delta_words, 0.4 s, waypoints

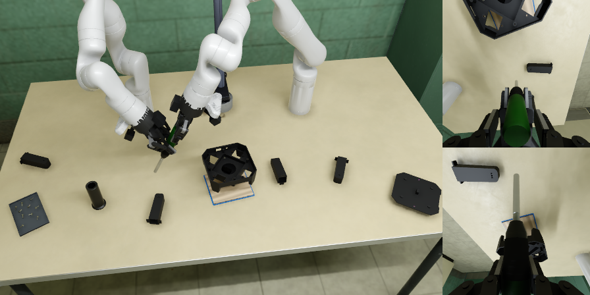R -166 891 849, 57 82 -4, 6 0 100, 30. L -137 832 847, -43 90 3, -6 0 -100, 50. Camera 1121, 0 73 68, 100 1 0

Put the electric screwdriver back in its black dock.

R up 1 tipaway 0 close 10 L right 28 up 57 near 2 tipaway 0
